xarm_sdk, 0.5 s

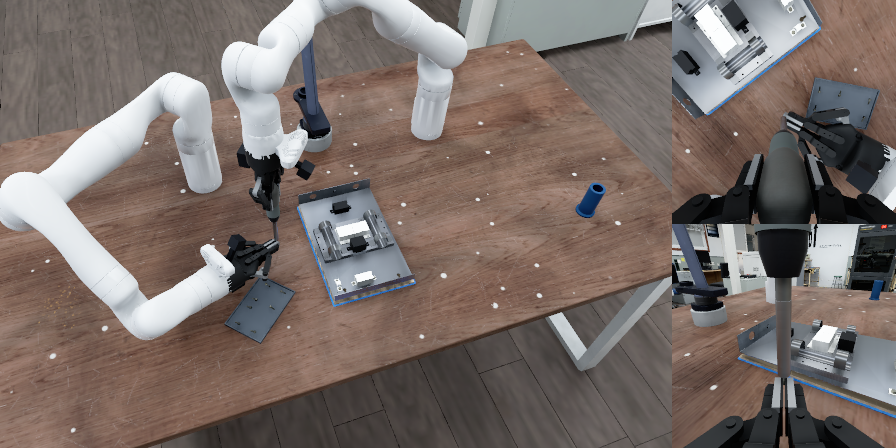R 392 -231 82, -46 87 -20, 88 47 0, 2. L 381 -210 246, 1 0 -100, 80 -59 0, 34. Camera 1131 -337 1096, -58 21 -78, 32 95 1
right.set_servo_cartesian([392.1, -230.9, 82.3, -178.6, -78.2, 116.5])
right.set_gripper_position(16)
left.set_servo_cartesian([380.7, -210.2, 245.7, 179.7, -0.6, 53.5])
left.set_gripper_position(341)

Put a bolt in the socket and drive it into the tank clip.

right.set_servo_cartesian([392.2, -231.0, 82.6, -178.5, -78.3, 116.4])
right.set_gripper_position(0)
left.set_servo_cartesian([379.7, -210.2, 246.5, 179.9, -0.5, 23.4])
left.set_gripper_position(2)
